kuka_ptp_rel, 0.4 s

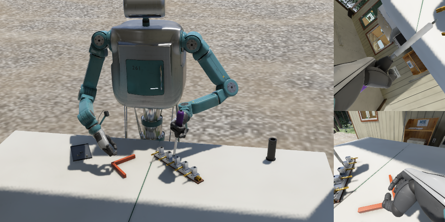R joints 17 18 -22 89 52 -63 16, 439 -84 836, -31 57 -76, 95 26 -20, 2, tips 17 34 106, 18 60 108, 7 44 74. L joints 5 41 -43 115 -68 -49 21, 487 258 982, 81 58 -9, -59 78 -21, 0, tips 35 -64 103, 20 -37 68, 5 -37 67. Torso joints 378. Base. Camera 2022 437 1841, -89 -15 -43, -16 99 -2

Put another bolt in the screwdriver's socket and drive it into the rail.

R: GRIP(2.6)
L: PTP_REL {A1 -0.81, A2 1.22, A3 -0.14, A4 -4.41, A5 -6.55, A6 0.83, A7 3.06}
